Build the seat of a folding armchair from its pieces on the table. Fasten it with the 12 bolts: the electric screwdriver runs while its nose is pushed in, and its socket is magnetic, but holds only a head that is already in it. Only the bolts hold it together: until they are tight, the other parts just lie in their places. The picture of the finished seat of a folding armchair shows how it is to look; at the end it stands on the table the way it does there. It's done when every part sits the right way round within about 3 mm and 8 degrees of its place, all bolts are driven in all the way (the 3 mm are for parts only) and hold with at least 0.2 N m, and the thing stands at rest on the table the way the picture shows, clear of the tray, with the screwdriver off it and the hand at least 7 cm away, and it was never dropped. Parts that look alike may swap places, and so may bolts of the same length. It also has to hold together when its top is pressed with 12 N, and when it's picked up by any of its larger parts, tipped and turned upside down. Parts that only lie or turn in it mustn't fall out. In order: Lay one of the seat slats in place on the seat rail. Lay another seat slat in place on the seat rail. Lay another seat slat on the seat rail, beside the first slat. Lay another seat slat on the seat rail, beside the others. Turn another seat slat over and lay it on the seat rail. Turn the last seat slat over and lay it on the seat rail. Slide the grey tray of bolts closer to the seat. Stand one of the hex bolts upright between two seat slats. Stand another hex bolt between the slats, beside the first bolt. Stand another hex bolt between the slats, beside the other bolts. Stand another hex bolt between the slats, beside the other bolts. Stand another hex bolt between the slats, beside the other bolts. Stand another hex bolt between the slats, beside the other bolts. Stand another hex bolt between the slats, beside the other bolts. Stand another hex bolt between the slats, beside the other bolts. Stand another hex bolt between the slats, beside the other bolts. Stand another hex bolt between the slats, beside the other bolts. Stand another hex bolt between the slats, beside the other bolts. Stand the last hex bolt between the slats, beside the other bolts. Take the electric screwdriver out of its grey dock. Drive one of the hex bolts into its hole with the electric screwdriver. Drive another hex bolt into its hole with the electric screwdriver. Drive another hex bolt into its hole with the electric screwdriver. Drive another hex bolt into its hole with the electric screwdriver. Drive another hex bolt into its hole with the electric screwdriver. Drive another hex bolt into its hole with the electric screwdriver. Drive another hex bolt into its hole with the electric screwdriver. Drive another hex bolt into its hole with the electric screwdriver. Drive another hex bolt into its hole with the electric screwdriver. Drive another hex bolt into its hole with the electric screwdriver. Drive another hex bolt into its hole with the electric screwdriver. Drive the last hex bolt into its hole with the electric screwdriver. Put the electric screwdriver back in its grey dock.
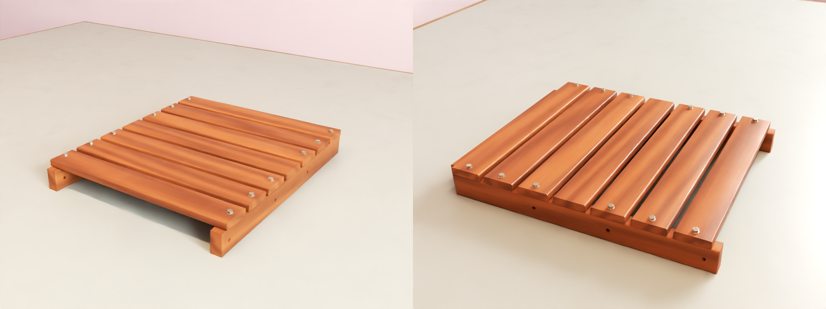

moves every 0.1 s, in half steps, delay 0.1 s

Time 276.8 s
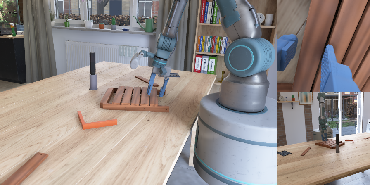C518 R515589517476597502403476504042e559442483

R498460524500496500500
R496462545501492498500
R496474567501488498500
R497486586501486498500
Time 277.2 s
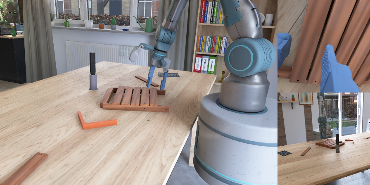C518 R514582527477597501403477498050e562441483

R498494599501484496500
R496496607501482496500
R494498606503482497500
R494498604502482499500
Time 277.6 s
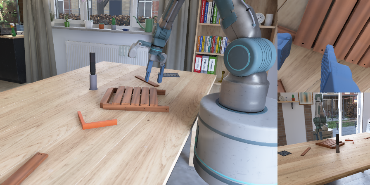C518 R513581550480598498403479485050e560449496

R495498602502482499500
R495496600502482499500
R493496602502482499500
R492494604501484498500
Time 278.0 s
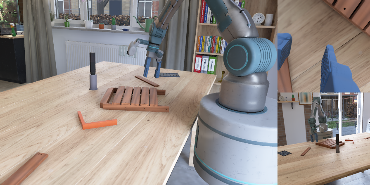C518 R511581572481598495406481472050e558459508

R494498606501482496500
R494500606502482499500
R494508596502484499500
R496514582502486499500
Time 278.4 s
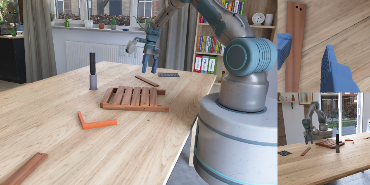C518 R510582595484598493410482459050e556477522

R496522561502488501500
R497530541502492501500
R498532522
R498532508
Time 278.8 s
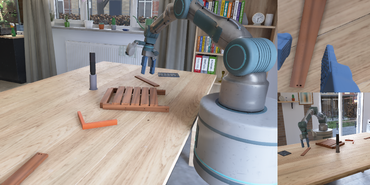C518 R509589606485599492413483453050e554491529

R500526500502500501500
R501516498
R502506499
hold
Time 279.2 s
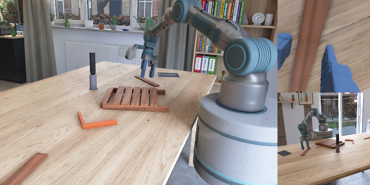C518 R509593606485599492413483453050e554493530

hold
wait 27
R501498496500500500492
R502502499500498500500
R502504499
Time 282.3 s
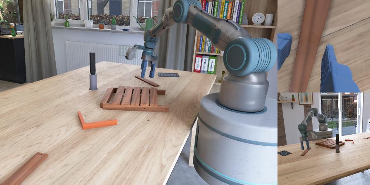C518 R509594606485599492414483453043e554494530

R504506499
R504504499
R504504499
R502504499
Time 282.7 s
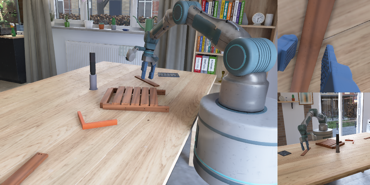C518 R509596606485599492414483453042e554495531

R504504499
R504504499
R502504499
R501506496
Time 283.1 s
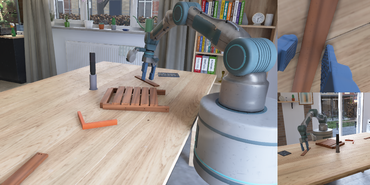C518 R510597607485599492414483453042e554496531

R501508496
R501508496
R501508498
R501496498
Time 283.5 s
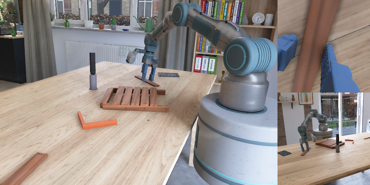C518 R510599607485599492414483453041e554497531

hold
hold
hold
hold
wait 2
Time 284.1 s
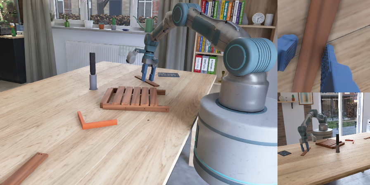C518 R510599607485599492414483453042e554497531

hold
hold
R501496496500500500495
R501498498
R501502498
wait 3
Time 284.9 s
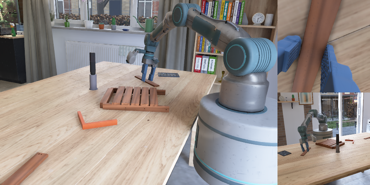C518 R510599607485599492414483453037e554497531

R501500496500500500463
hold
R501500496
hold
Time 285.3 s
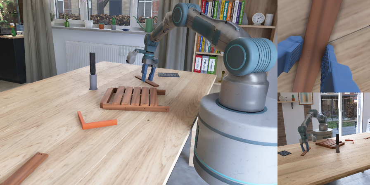C518 R510599607485599492414483453033e554497531

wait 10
R499492496
R499482496
R500468494
R500460485500498500500
R492456469500496500500
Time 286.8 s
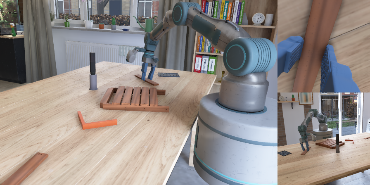C518 R510595606485599492414483452033e554493530

R485458450500494500500
R478468430500492500500
R471480415500490500500
R468486406500490500500
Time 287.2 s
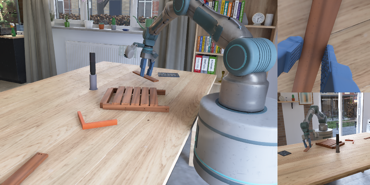C518 R506588594485599492416483448033e552479522

R465488399498488499500
R467490400498488499500
R468490404498488499500
R467490402498488501500
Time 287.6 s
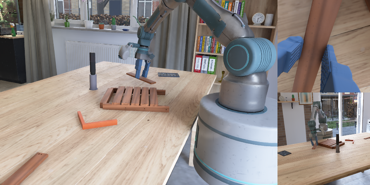C518 R498587573487599491421484441033e548468511

R466490397498488501500
R465490399498488499500
R464492403498488499500
R465492401498488501500
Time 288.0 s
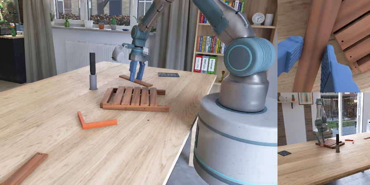C518 R491585552488599489426483434033e544461500

R465490399498488501500
R466490397499488502500
R466492397499488502500
R465492399498488499500
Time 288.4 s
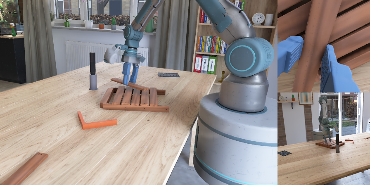C518 R483584530488598488433483428033e541455489

R465492401498488499500
R465494399498488501500
R466494397498488501500
R467492400498488501500
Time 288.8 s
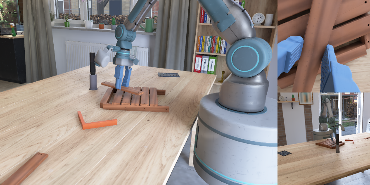C518 R475583509489598486439482422033e537452479

R466492404498488501500
R467490402498488501500
R465488399498488501500
R467488400498488501500
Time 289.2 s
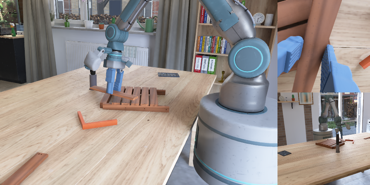C518 R468582487490598484447482417033e534450468

R467492402498488501500
R469494402498488501500
R473496403498488501500
R477504419497490503500
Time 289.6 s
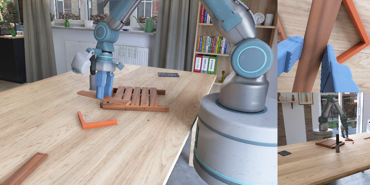C518 R460581466492598483455481413033e530450458

R480512436499492502500
R486522455499496502500
R492530469498496501500
R498532485
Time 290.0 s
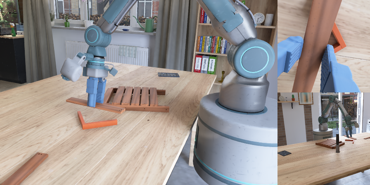C518 R456585453492598482459480411033e526453453

R501528498
R502520501
R502512501
hold
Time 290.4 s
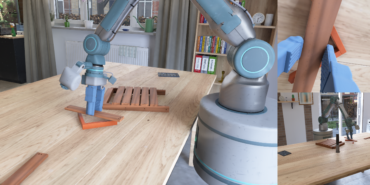C518 R456591452492598481460479411033e523456454

hold
hold
hold
R502498501
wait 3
R502500501
R502504501
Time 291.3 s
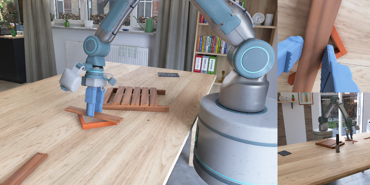C518 R456591452492598481460479411033e522456454

R502508501
R502508501
R502508501
R502506501502500501514
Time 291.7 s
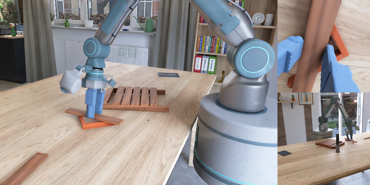C518 R456594452492598481460479411033e521457454

R502498501500500500513
hold
hold
hold
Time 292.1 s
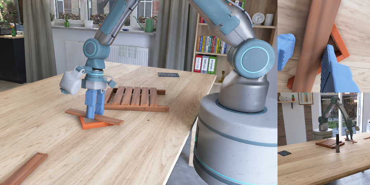C518 R456594452492598481460479411046e521458454

hold
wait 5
R502492501
R502484499
R502478499495500503500
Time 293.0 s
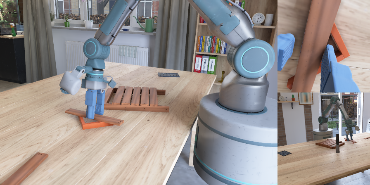C518 R456593452492598481460479411046e522457454

R502476501488500507500
R504480507476500510500
R508488515465500513500
R509494519456500517482
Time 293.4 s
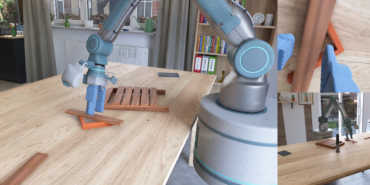C518 R456589452486594469462466414046e524455460

R511500520449500521500
R509504519448500523500
R506508514450500524500
R503508505457500519500
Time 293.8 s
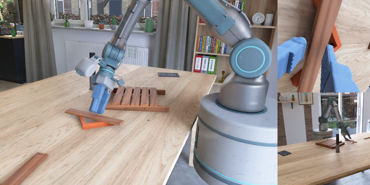C518 R458590457473574439469433432028e522464477

R498506493476500512500
R496504484491500504500
R496502478
R495502480
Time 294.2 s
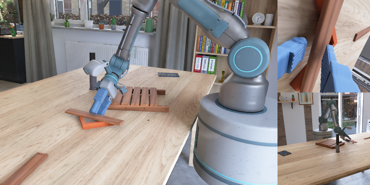C518 R457592455468561428475421444028e519469480

R496500484
R498498491
hold
hold
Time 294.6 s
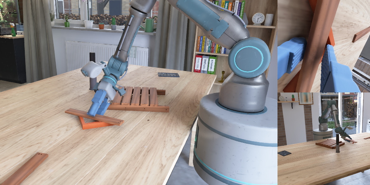C518 R456592453468561428475421444028e518470479

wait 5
R501498498500500500472
hold
hold
hold
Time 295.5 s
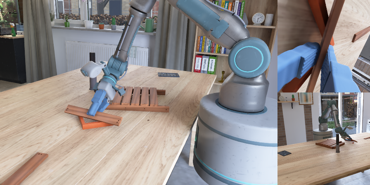C518 R456592453468561428475421444007e518470479

hold
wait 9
R502496501502500501500
R502492501506500500500
R504486501511500497500
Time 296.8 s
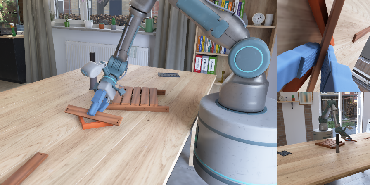C518 R456592453468563429474422443007e519469478

R505484504521500491500
R505486505533500484500
R505492505545500479500
R506494508551498479500
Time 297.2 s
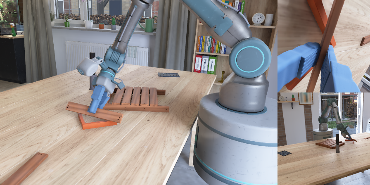C518 R457589454476580445467440427007e523460469

R506494510551498479500
R504496509552500477500
R504498509556500476500
R504498507556500478500
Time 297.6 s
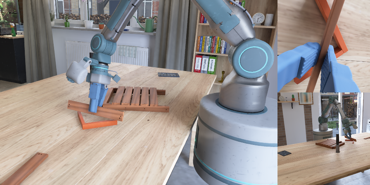C518 R458589455492598479460478411007e524455456

R503500505553500479500
R503504505554500477500
R502506507556500476500
R502506507556500476500
